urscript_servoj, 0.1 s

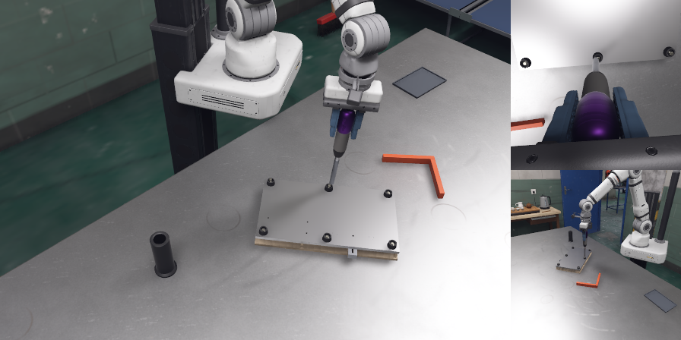R joints 44 16 114 -5 50 37, 379 -328 967, -4 -5 -100, -98 -21 5, 34. Torso joints 455. Base. Camera 449 -1152 1651, -22 67 -71, 95 31 0
servoj([0.7664, 0.2840, 1.9811, -0.0823, 0.8796, 0.6480])
rq_move(176)
set_torso([0.455])
set_base([0.000, 0.000, 0.0000])

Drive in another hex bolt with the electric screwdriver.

servoj([0.7643, 0.2831, 1.9919, -0.0945, 0.8699, 0.6588])
rq_move(254)
